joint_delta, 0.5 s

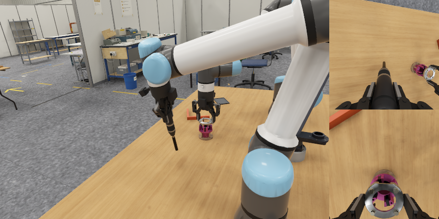R joints 36 11 116 128 91 -51, 381 -21 103, 2 -1 -100, -100 5 -2, 68. L joints -4 -14 121 105 75 -4, 439 247 231, 0 -27 -96, 0 -96 27, 31. Camera 34 938 586, 48 -79 -38, -87 -49 -8

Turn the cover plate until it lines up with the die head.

R501505500503501607495 L499499499498499499470
